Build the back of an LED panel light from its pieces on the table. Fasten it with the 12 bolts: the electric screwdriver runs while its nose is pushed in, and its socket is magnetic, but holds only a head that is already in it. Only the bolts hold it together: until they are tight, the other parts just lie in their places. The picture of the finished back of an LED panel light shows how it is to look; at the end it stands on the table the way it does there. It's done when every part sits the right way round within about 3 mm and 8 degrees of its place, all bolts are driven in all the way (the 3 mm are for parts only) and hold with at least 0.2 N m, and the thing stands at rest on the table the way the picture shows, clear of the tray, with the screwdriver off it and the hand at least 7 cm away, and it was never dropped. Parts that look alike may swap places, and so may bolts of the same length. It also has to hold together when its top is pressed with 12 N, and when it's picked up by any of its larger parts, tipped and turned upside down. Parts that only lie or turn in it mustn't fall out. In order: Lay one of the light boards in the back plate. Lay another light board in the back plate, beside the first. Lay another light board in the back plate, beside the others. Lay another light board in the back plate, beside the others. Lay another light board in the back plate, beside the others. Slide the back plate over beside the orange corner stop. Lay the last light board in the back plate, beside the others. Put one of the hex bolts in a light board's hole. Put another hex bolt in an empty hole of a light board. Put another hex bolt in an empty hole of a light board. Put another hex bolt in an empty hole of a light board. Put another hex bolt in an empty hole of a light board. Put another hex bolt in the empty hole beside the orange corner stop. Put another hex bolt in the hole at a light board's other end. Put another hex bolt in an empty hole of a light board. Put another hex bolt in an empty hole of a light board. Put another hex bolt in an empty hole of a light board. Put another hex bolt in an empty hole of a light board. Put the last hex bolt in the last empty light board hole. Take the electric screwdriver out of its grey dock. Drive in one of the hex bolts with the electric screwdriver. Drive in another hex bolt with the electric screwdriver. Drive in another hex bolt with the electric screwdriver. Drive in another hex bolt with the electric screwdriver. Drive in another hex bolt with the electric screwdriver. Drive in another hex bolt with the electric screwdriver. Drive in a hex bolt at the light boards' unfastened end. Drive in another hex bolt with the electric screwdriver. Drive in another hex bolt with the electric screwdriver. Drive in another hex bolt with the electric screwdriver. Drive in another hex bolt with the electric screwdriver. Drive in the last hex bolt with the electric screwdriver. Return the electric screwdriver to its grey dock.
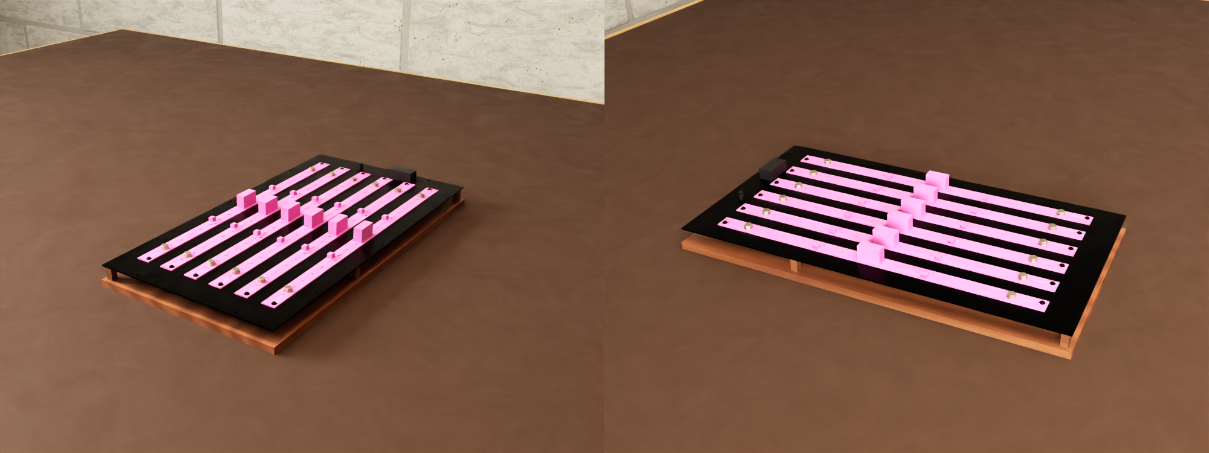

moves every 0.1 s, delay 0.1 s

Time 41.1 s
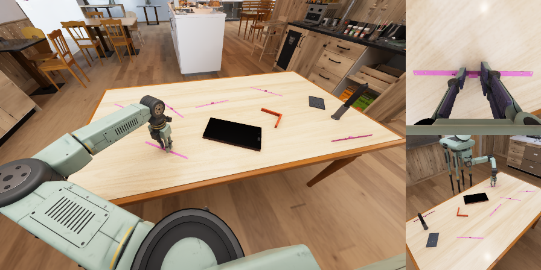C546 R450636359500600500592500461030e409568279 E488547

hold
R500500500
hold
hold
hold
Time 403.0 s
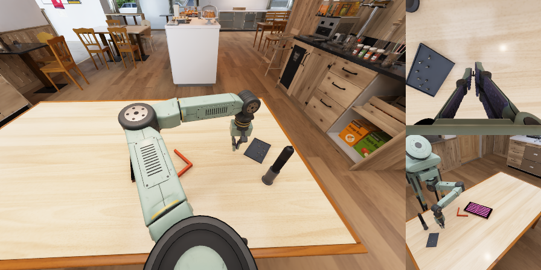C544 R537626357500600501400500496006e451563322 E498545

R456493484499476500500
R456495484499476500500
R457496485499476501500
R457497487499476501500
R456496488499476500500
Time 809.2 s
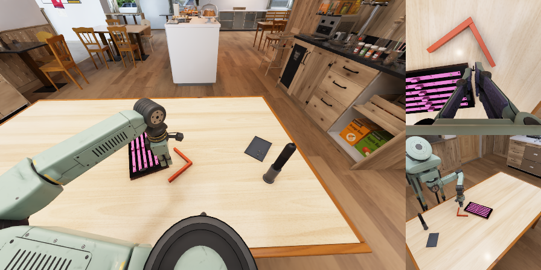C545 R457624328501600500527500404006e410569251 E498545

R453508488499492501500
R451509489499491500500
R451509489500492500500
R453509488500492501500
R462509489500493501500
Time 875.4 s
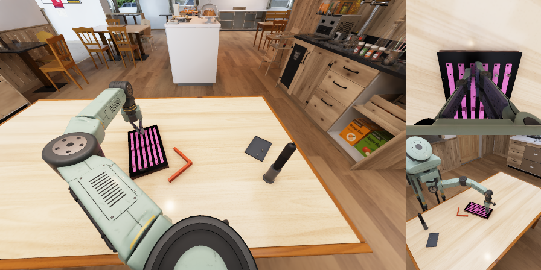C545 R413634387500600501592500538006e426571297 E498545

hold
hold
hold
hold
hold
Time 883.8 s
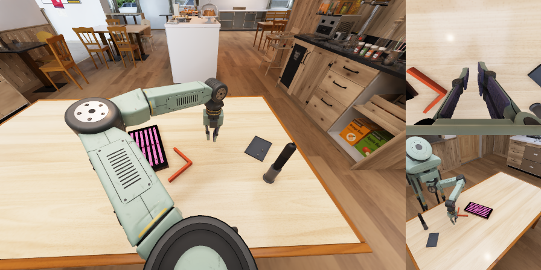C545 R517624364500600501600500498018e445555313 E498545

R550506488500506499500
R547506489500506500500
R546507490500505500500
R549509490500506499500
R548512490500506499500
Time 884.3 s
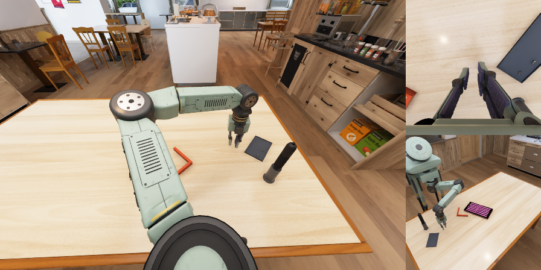C545 R543627358500600501599500488018e462557325 E498545

R548513489500505500500
R546511489500505500500
R540508491500505499500
R531506493500504499500
R519505495
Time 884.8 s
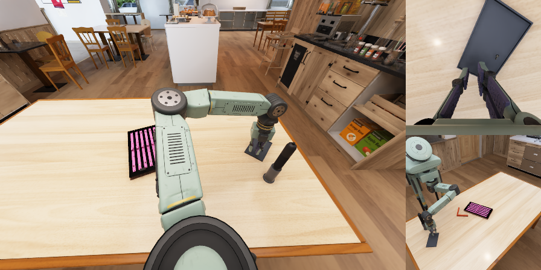C545 R565633353500600500598500479018e478560331 E498545

R509503498500501500500
hold
hold
hold
hold
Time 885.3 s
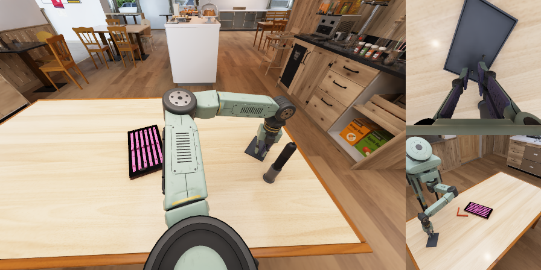C545 R570634351500600500597500477018e483561332 E498545

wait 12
R500501500500500500492
R499503500500499500500
R499505501500498500500
R500505501
R500504500
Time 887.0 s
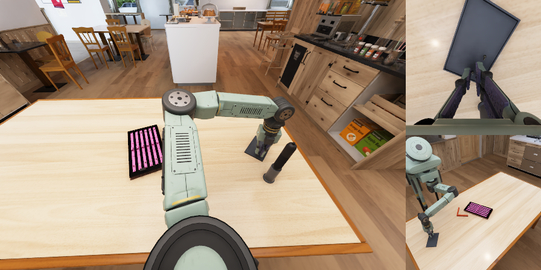C545 R570635352500600500598500479010e483561333 E498545

R500503500
R500503501
R500503501
hold
hold
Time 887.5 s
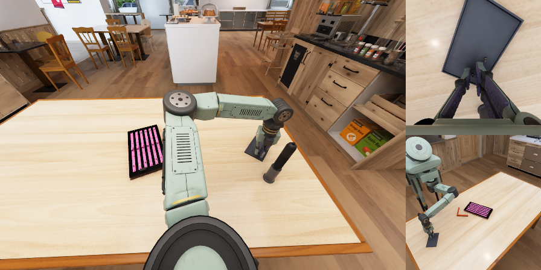C545 R570637352500600500598500479010e483562333 E498545

R500500500500500500496
hold
hold
hold
hold
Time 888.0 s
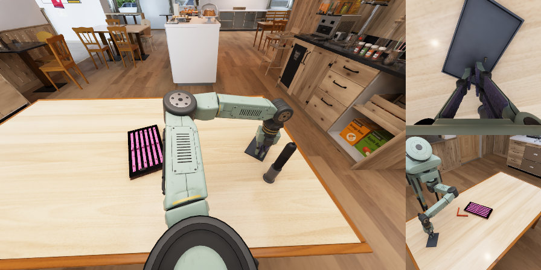C545 R570637352500600500598500479006e483562333 E498545

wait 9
R500499500
R499497500
R495493499500498500500
R488489498500495500500
R477488496500490500500
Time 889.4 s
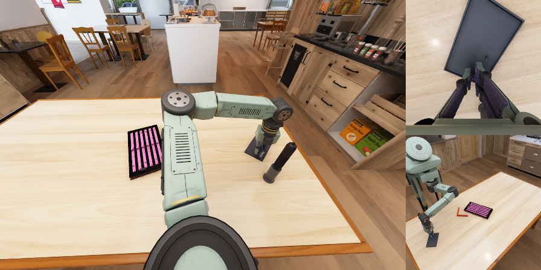C545 R568634351500600500598500482006e481560332 E498545

R465489494500485500500
R457488492500481500500
R453486491500479500500
R453485490499479500500e457488476
R452487489499479500500e456493474
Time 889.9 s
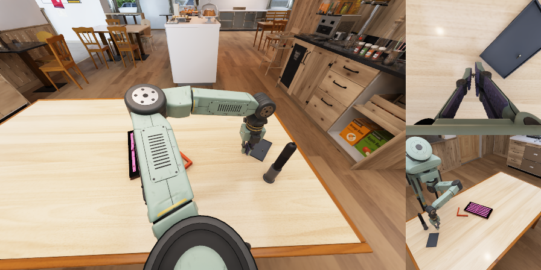C545 R545627347500600501599499516006e459553322 E498545

R452489490499479500500e457505475
R452490491499478501500e459506473
R452492491500478501500
R452494490500479501500
R450495488499478500500
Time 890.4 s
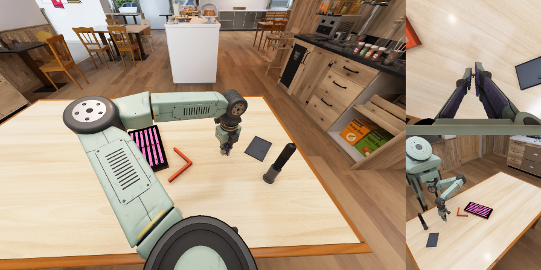C545 R519623342500600501584499554006e437553304 E498545

R450497488499478500500
R448498489499478501500
R446498489499478501500e472500452
R447499488500478500500
R450501488500478500500
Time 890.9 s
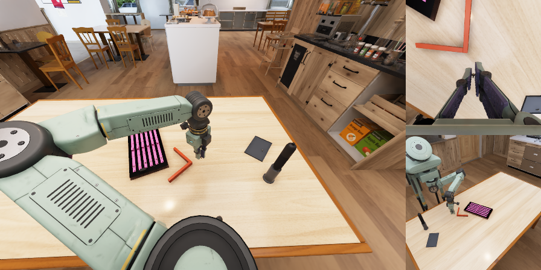C545 R491622336500600501555499583006e421552279 E498545

R453501487499479501500
R455500487499479501500
R453501487500478501500
R450502487500478500500
R451504487499478500500
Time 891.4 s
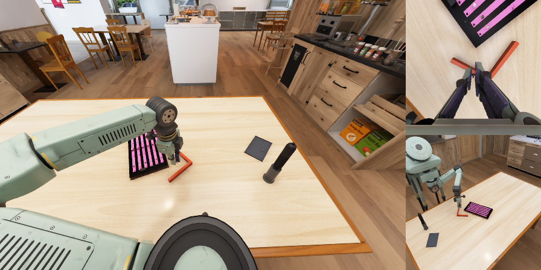C545 R465622329500600501518499598006e415551254 E498545

R453507488499479501500e497505466
R453509489500479501500
R452509489500478501500
R452507489500478500500
R452507490500479500500
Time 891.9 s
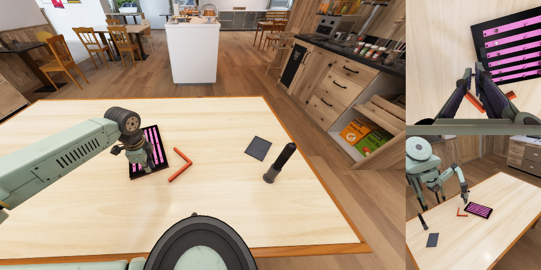C545 R439626322500600500477500597006e414554236 E498545

R458509491500481501500
R465512492500484501500
R476511495500490501500
R488509497500495501500
R495505499500498501500
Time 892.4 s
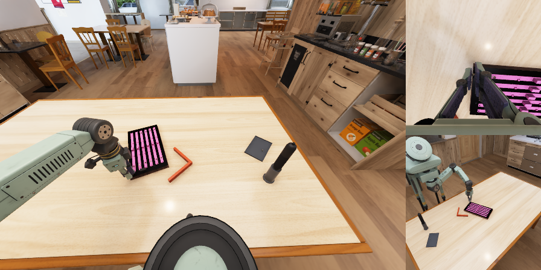C545 R423631319500600500454500589006e415556230 E498545

hold
hold
hold
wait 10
R500501500
R500502500
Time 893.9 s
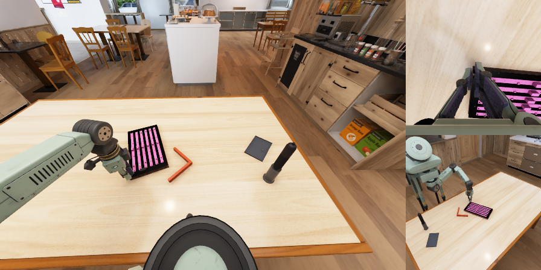C545 R422632319499600500453499588006e414556230 E498545

R500503500
R500502500
R500502500
R499502501
R498502501
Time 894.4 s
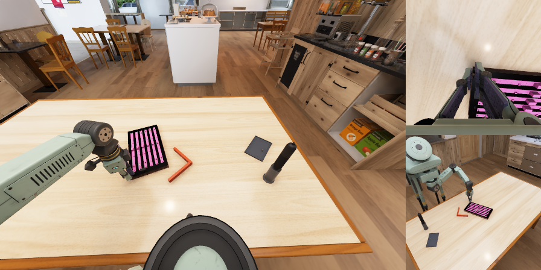C545 R422633319499600500453499588006e414557230 E498545

hold
R499501500
hold
R500500500
hold
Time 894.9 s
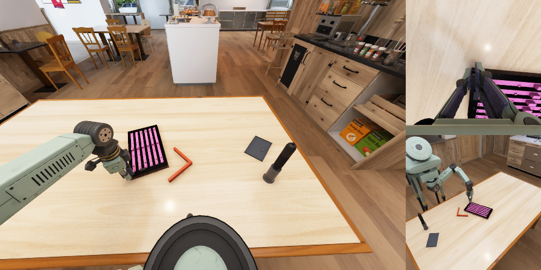C545 R422633319499600500453499588006e414557230 E498545

hold
hold
hold
hold
hold
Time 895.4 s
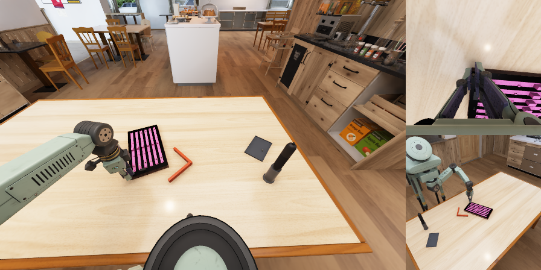C545 R422633319499600500453499588006e414557230 E498545

hold
hold
hold
hold
R499500500500500500503
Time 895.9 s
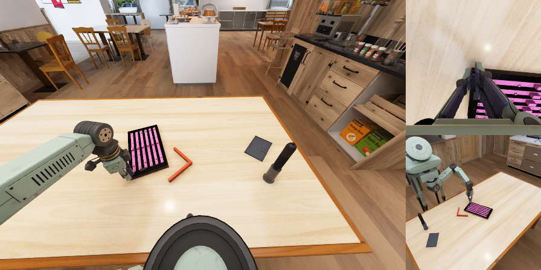C545 R422633319499600500453499588006e414557230 E498545

hold
hold
hold
R500499500
R501497501
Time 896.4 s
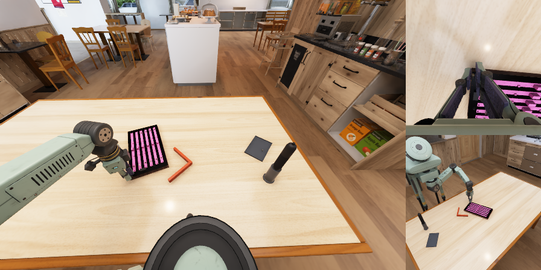C545 R422633319499600500453499588009e414557230 E498545

R501495501500504500506
R500494501500513500500
R499494501500524500500
R499496502500535500500
R500498503500543500500
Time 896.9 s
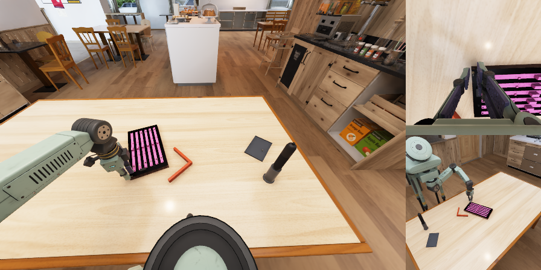C545 R422631320499600500478499597015e414557230 E498545

R500500503500548500500
R500500503500549500500
R501500502500548500500
R502500502500550500500
R502501502500550500500
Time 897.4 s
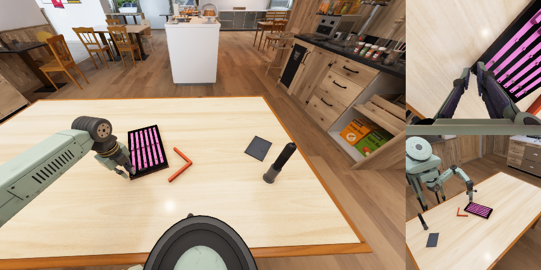C545 R422630321500600501561500579015e412563231 E498545

R502501501500550500500e497513502
R503500501500549500500
R503500500500548500500
R502500500500550500500
R502500499500550500500
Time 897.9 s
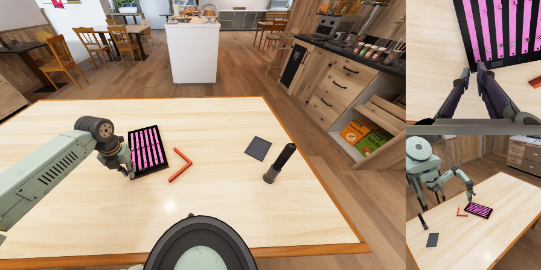C545 R423631321500600500600500499015e411568232 E498545

R502500500500549500500
R502500500500548500500
R502500499501548500500
R501500498503542497500
R500500497505533492500
